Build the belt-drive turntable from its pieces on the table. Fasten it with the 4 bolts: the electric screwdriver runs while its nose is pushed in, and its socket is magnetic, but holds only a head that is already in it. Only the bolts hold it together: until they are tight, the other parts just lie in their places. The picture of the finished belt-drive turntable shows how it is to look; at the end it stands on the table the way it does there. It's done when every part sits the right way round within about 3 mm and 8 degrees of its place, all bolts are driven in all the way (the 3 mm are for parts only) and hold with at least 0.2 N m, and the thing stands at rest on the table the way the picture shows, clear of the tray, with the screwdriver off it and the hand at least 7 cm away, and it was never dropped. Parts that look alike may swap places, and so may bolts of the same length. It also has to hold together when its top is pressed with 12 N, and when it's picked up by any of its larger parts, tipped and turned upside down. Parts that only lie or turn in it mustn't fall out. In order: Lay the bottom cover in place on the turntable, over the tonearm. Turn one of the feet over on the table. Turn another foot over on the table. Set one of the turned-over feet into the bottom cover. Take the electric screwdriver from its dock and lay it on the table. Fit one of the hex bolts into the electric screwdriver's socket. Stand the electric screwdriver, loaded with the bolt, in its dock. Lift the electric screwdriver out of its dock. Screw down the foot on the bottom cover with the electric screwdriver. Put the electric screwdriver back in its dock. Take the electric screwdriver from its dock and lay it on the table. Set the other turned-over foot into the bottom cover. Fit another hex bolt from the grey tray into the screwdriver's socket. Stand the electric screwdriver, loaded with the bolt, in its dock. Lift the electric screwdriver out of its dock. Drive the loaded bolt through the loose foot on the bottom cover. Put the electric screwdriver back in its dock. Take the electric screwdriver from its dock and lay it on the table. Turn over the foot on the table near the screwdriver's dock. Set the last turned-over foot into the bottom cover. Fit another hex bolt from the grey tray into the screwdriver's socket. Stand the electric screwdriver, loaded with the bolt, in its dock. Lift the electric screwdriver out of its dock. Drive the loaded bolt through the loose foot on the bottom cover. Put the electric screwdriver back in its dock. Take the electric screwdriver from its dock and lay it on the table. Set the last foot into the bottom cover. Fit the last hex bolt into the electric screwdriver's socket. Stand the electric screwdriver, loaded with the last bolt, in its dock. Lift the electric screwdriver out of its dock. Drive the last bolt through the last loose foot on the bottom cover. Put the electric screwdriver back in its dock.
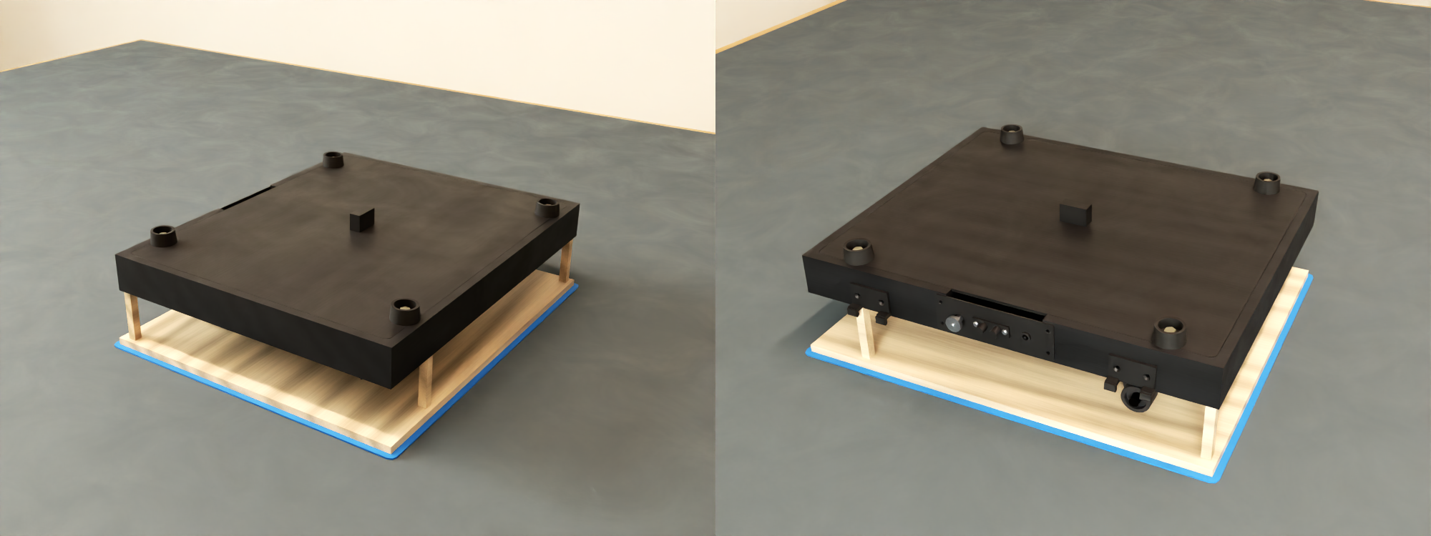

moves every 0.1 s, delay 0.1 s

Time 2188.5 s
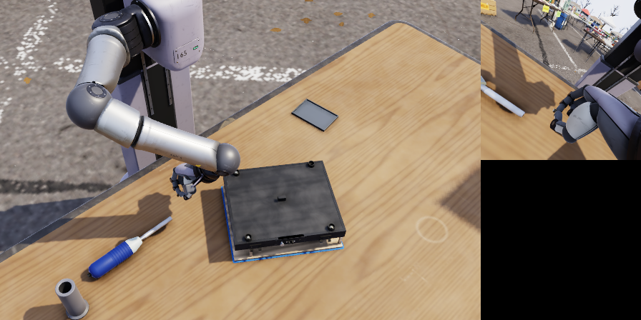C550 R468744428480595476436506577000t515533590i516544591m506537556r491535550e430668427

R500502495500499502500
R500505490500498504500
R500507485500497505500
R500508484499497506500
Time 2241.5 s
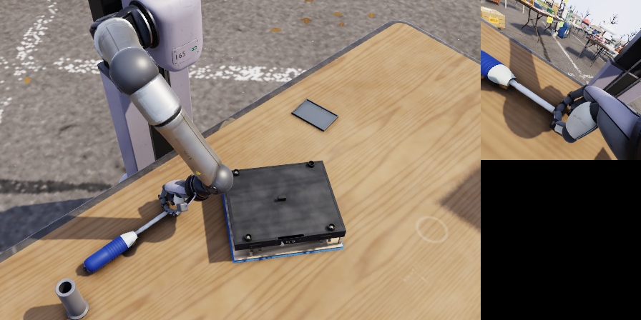C550 R461752421473593474432501574000t515533590i517544592m506537556r491535550e453653434

hold
hold
hold
Re509496505
hold
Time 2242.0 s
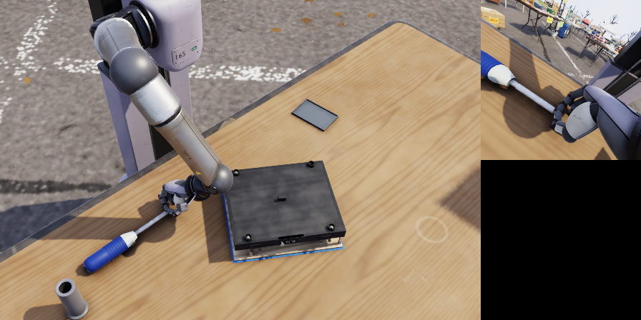C550 R461752421473593474433501574000t515533590i517544592m506537556r491535550e453652434

hold
hold
hold
hold
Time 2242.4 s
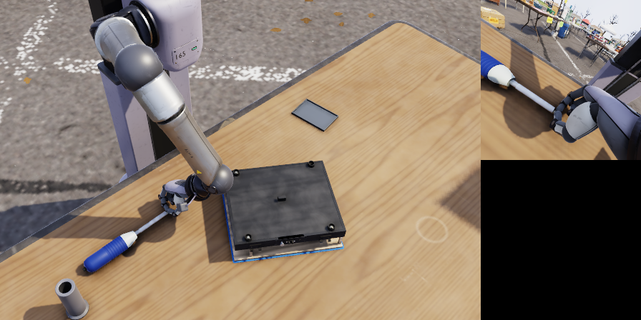C550 R461752421473593474433501574000t515533590i517544592m506537556r491535550e455652435

Rt501503499
hold
hold
hold
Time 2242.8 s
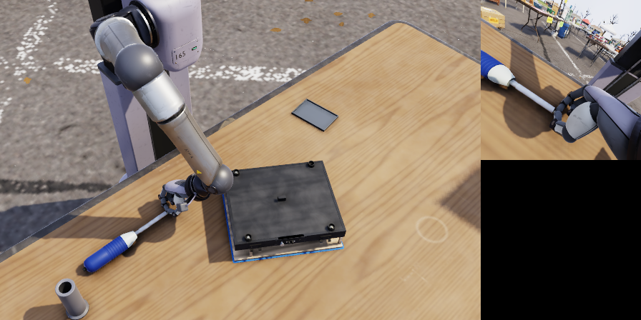C550 R461752421473593474433501574000t515533590i517544592m506537556r491535550e455652435

hold
hold
hold
hold
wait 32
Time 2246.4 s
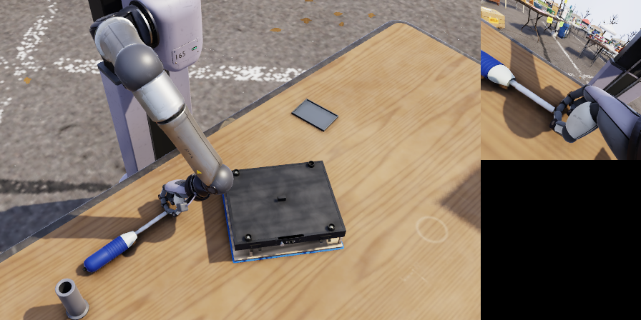C550 R461752421473593474433501574000t515533590i517544592m506537556r491535550e455652435

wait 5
R499499502
hold
hold
R499500502
R498500502
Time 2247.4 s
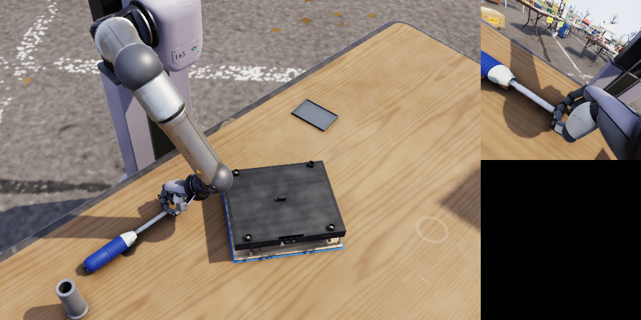C550 R461752421473593474433501574000t515533590i517544592m506537556r491535550e455651435

hold
R499499502
R499499502
R499499502
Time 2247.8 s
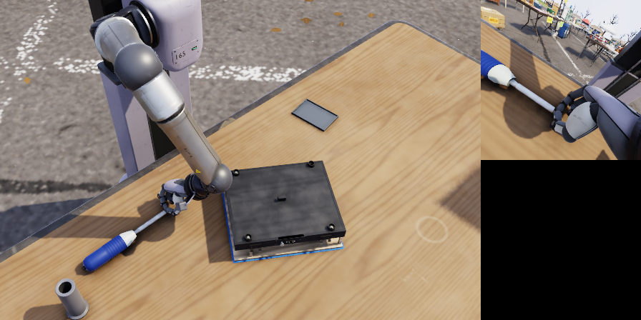C550 R460752422473593474433501574000t515533590i517544592m506537556r491535550e455651435

R499499502
R499499502
hold
hold
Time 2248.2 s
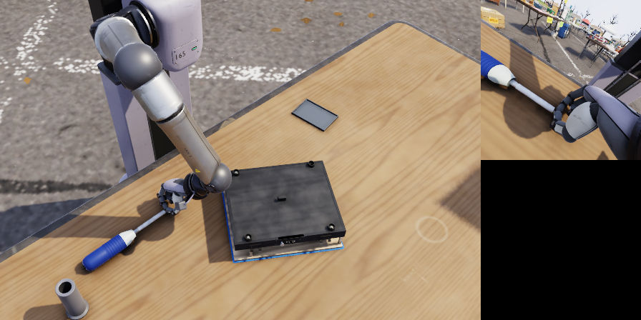C550 R460752422473593474432501574000t515533590i517544592m506537556r491535550e455651435

hold
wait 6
Re504498503
hold
hold
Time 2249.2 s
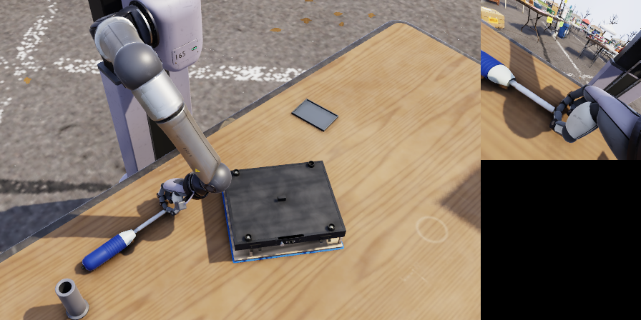C550 R460752422473593474433501574000t515533590i517544592m506537556r491535550e455651436

hold
Rt501503498
hold
hold
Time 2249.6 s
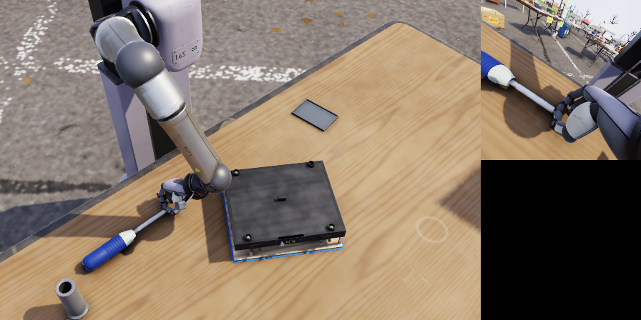C550 R460752422473593474433501574000t515533590i517544592m506537556r491535550e456651436

hold
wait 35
R501500502
R502499503
R503499504
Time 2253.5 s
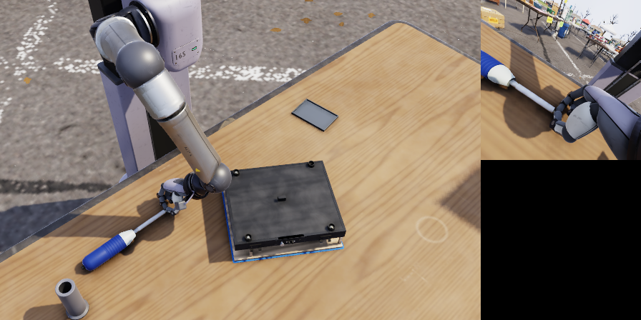C550 R460752422473593474433501574000t516533590i517544592m506537556r491535550e456651436

R505499505
R505499505t500503499
R505500505
R505500505
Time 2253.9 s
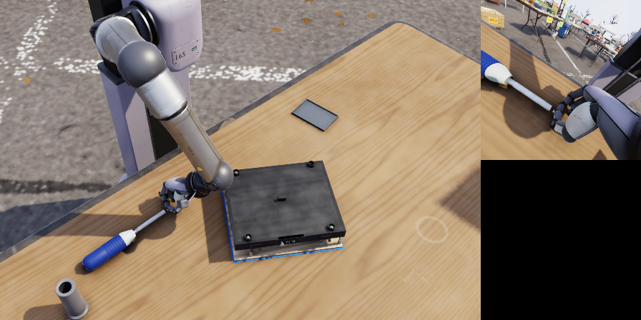C550 R461752423473593474432501574000t515533590i517543592m506537556r491535550e457651436

hold
R503499503
hold
hold
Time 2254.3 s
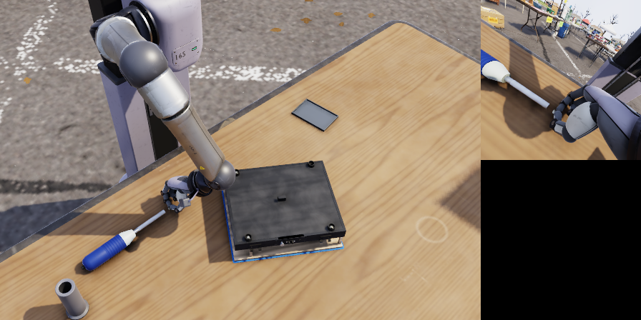C550 R462752424473593474433501574000t515533590i517544592m506537556r491535550e457651437

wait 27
Rt500503498
hold
hold
hold
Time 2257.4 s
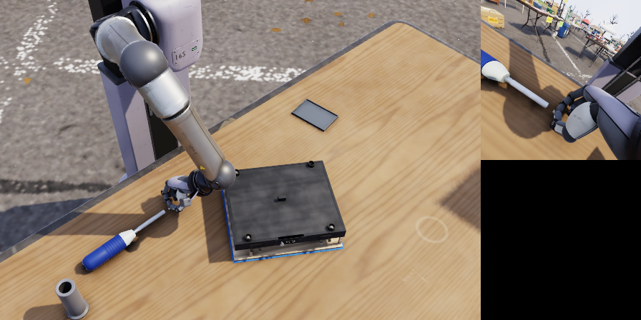C550 R462752424473593474433501574000t515533590i517544592m506537556r491535550e457651437

hold
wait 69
R502499503
R507498507500500498500
R512498511501499496500
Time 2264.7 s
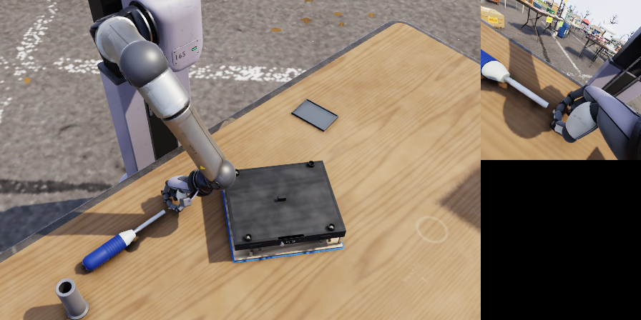C550 R463752425473593474433501574000t515533590i517544592m506537556r491535550e457651437

R515502514501498494500
R515506514501498493500
R511509510501499494500
R506509506
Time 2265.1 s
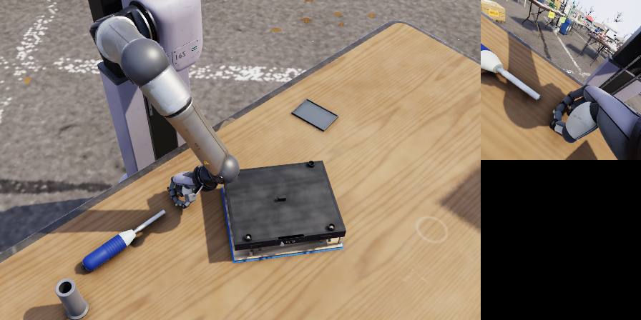C550 R467753428480595475431505573000t515533590i517544592m506537556r491535550e458650437

hold
R501503501
hold
hold
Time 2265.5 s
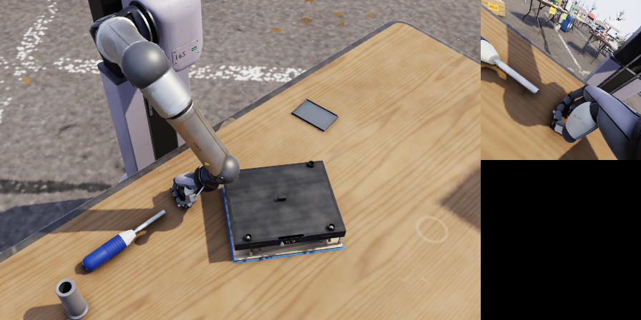C550 R468755429481595475432505573000t515533590i517544592m506537556r491535550e458651437

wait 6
Rt500502499i500499499
Rt499500500i500499500
Rt500498500i500502500
Rt500497500i500503500
Rt500495500i499507500m500500501r500500501
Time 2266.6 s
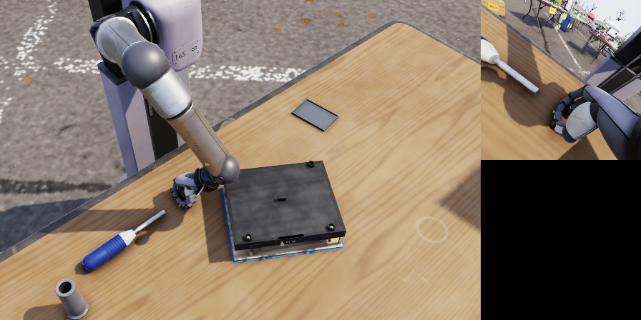C550 R468755429481595475432505573000t515532590i517544592m506537556r491535550e458651437

Ri499506500m500500503r500499503
Rm500500505r500499504
Ri499502500r500499504
Rm499500503
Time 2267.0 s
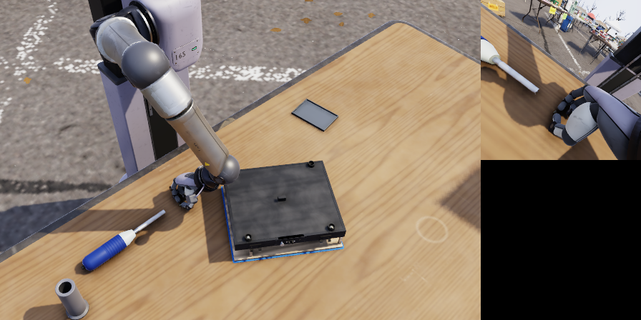C550 R468755429481595475432505573003t515528590i516551591m506536559r491534553e458651437

Rm499500502
R500498501r500500501
R499497501m500500501
R499493501
R499489502
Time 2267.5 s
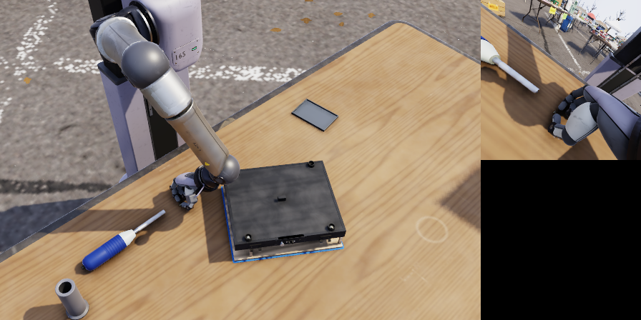C550 R468754429481595475432505573004t515527590i515552592m505536562r491534555e458651437

R500485501
R500481501
R500482501
hold
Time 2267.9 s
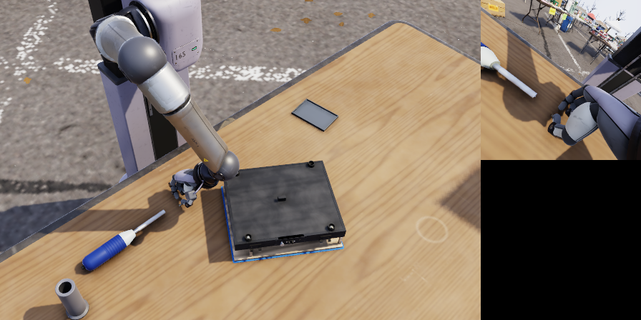C550 R467750429481595475432505573004t515527590i515552592m505536562r491534555e456647438

R500493501
hold
hold
hold
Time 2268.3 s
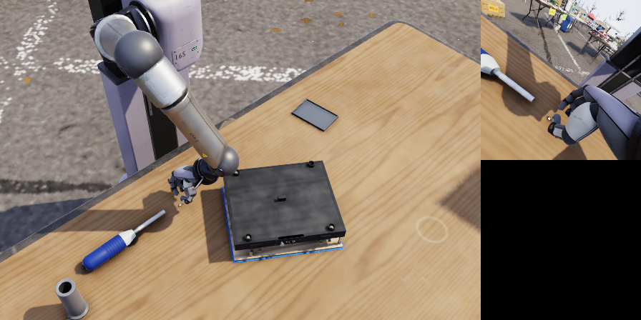C550 R467748429481595475432505573004t515527590i515552592m505536562r491534555e455646438

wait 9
R502499502
R504499505
R507500508
R508500510
R508500510
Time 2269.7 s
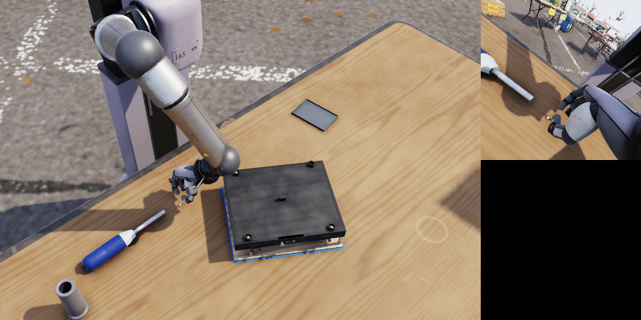C550 R469748430481595475432505573004t515527590i515552592m505536562r491534555e457646438

R506500507
hold
hold
hold
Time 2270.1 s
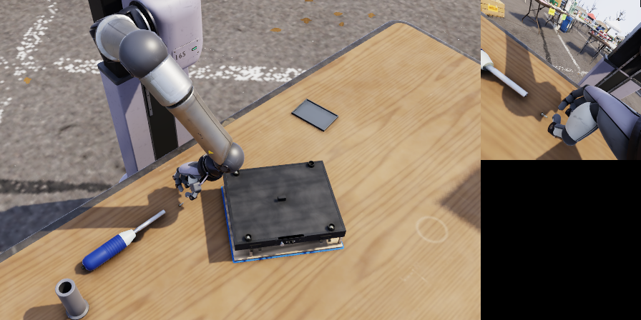C550 R470748432481595475432505573004t515527590i515552592m505536562r491534555e458646439

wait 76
R499500501500498500500
R498503499500494500500
R496507496500490500500
R494511494500486500500
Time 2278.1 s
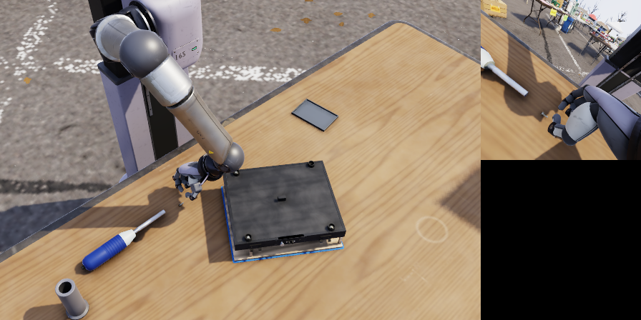C550 R470749431482595475428505570004t515527590i515552592m505536562r491534555e458647439

R493514493500485500500
R494514495500488500500
R497513497
R499511498
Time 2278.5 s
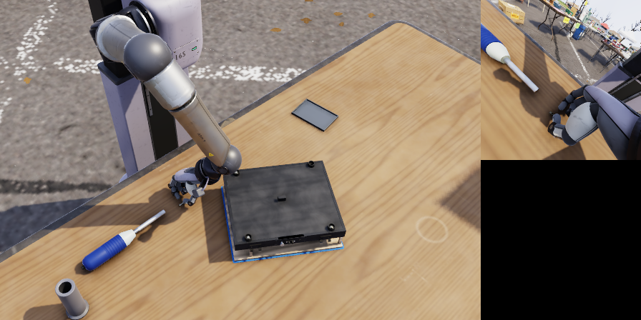C550 R468753429486595473420505560004t515527590i515552592m505536562r491534555e460649439

R500508499
hold
R500502500
hold
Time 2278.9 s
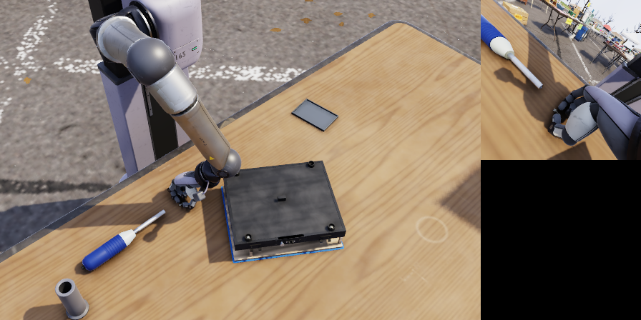C550 R468755429486595473419505559004t515527590i515552592m505536562r491534555e461650438

hold
hold
hold
hold
hold
hold
hold
hold
Ri500500501
hold
hold
hold
hold
R500501501
hold
hold
hold
hold
hold
hold
hold
hold
hold
Ri499501500
hold
hold
Ri499501501
hold
hold
hold
hold
hold
hold
hold
hold
Ri499501502
hold
hold
Ri499502501
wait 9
Ri499502501
hold
hold
hold
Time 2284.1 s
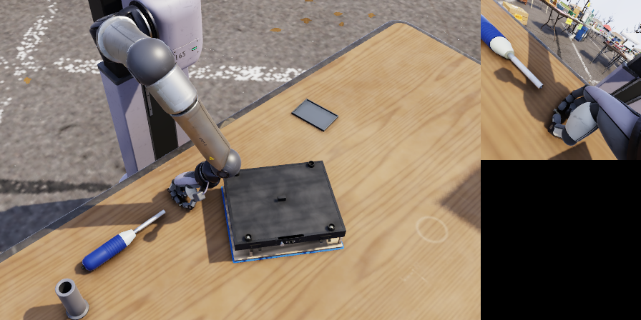C550 R468756429486595473419505559004t515527590i515551592m505536562r491534555e461650438

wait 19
R500501500
R500501499t500501500i500500501
R500501498t500505500i501496500
Ri501495500
hold
Rt500503500i500495500
Ri500496500
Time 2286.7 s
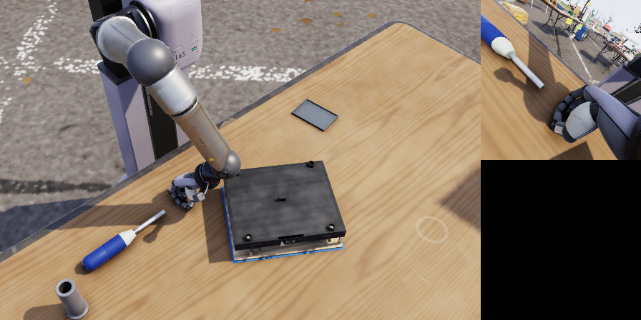C550 R468756428486595473419505559000t515532590i516546591m505536562r491534555e460651438

Rt500501500i500498500
Rt500501499i500498499
Rt500502499i500498499m500500498r500500498
Rm500500497
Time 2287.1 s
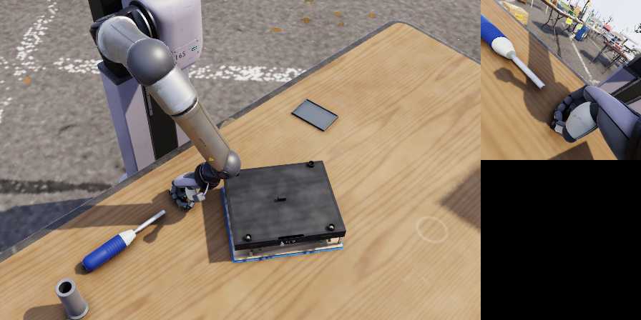C550 R468756428486595473419505559000t515533590i516544591m505536562r491534555e460651438

Rr500500498
R500500501i500498499m500500497r500500498
R500499501r500500498
R500497501m500500497r500500498
R500495501r500500498
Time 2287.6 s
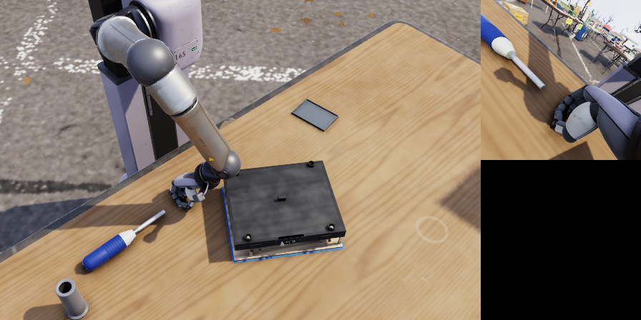C550 R468756428486595473419505559000t515533590i516544591m505536557r492534551e460651438

R500492501m500501498r500501498
R500489501t500502499i500497499
R500485501
R501480501
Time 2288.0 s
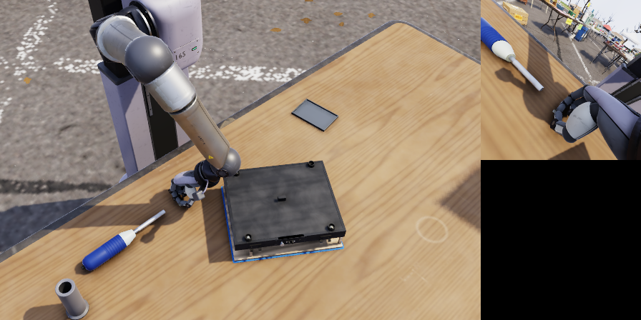C550 R468753428486595473419505559000t515533590i516544592m505537555r491535550e459648439

R501475501
R500471501
R499475501
R500483501
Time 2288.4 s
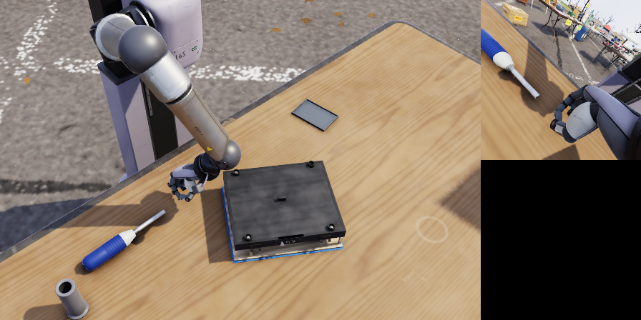C550 R468745428486595473419505559000t515533590i516544592m505537555r491535549e456643440

hold
hold
hold
R500499501
hold
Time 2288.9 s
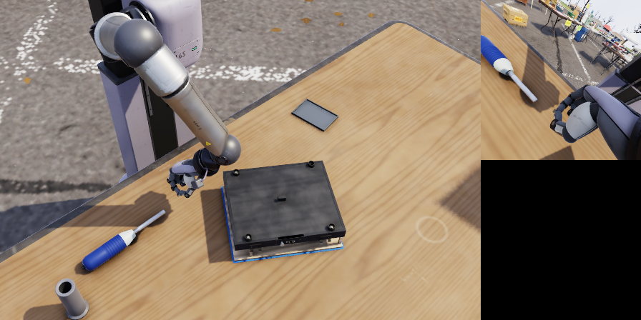C550 R468743428486595473419505559000t515533590i516544592m505537555r491535549e456642441

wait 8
R499501500500501501500
R497502498499503502500
R495504497499507503500
R493506495498510504500
R491507494498512505500
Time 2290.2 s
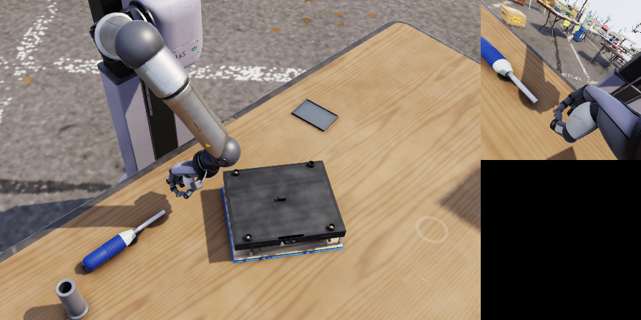C550 R467744428483595473422504562000t515533590i516544592m505537555r491535549e456643440

R491507494498512505500
R492506495499510504500
R494504497499508503500
Ri501497498
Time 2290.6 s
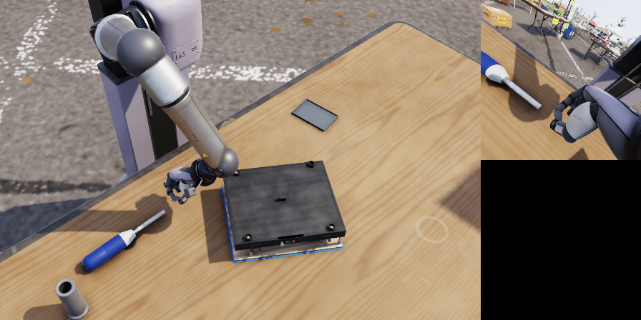C550 R464746426476593474429502571000t515533590i516544592m505537555r491535549e456646438

R498501500
hold
hold
hold
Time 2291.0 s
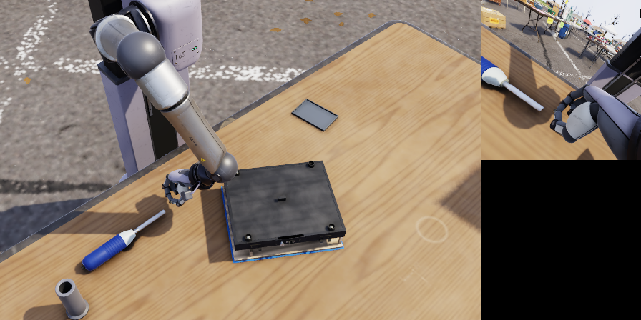C550 R463747425474593474432501573000t515533590i516544591m505537555r491535549e456647438

R500499501t501503499
hold
hold
hold
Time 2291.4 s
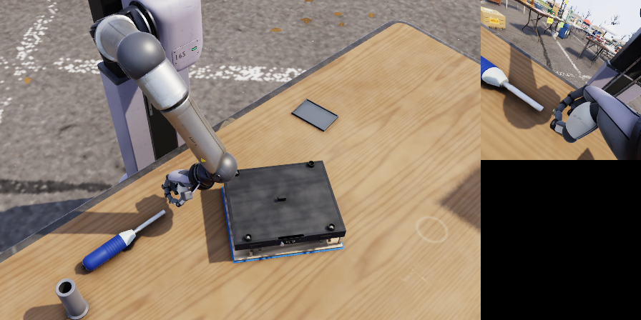C550 R463747425474593474432501573000t515533590i516544591m505537555r491535549e456647438

hold
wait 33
R499503500
R497509498500501500500
R495513496
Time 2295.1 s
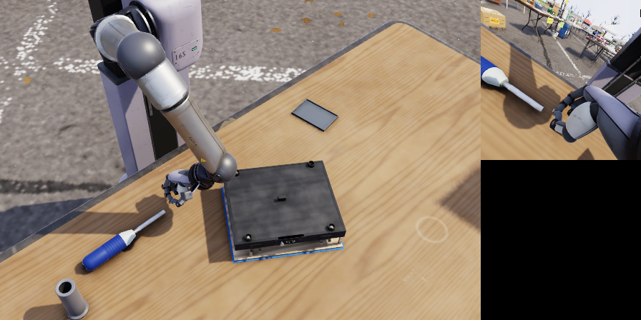C550 R463748425474593474432501573000t515533590i516544591m505537555r491535549e457647438

R493513495
R494509496
hold
hold
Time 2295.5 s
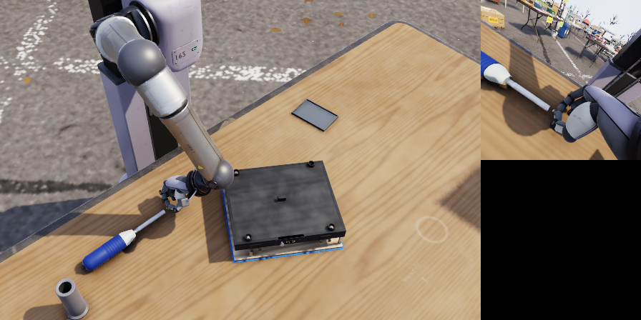C550 R461751423473593475432501574000t515533590i516544591m505537555r491535549e456650436

hold
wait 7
Rt501503499
hold
hold
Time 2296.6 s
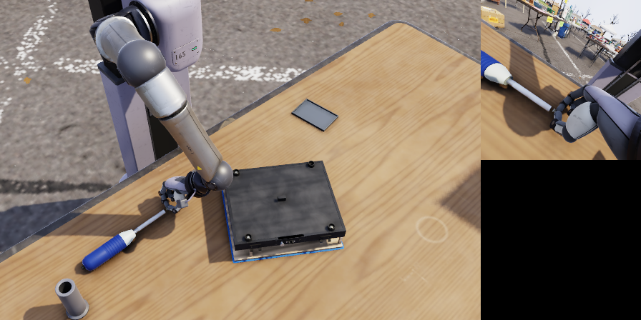C550 R461751423473593474432501574000t515533590i516544591m505537555r491535549e456650436

hold
hold
hold
hold
